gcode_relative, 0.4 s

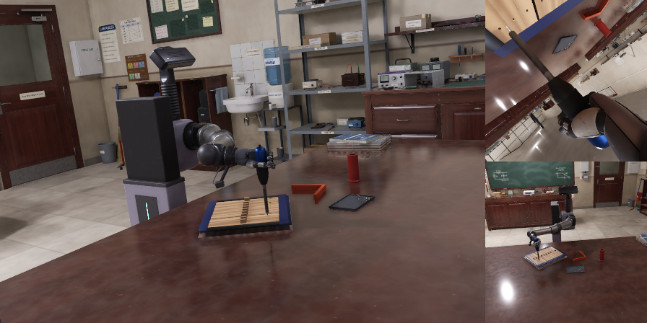R -304 -734 202, -27 -96 -10, 96 -26 -7, 0, tips 13 43 101, 18 47 102, 4 33 102, -9 36 97. Base. Camera -1496 -1586 526, 76 61 -20, 60 -79 -11

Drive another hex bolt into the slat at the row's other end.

G91 G1 X-1.8 Y-5.5 Z-4.5
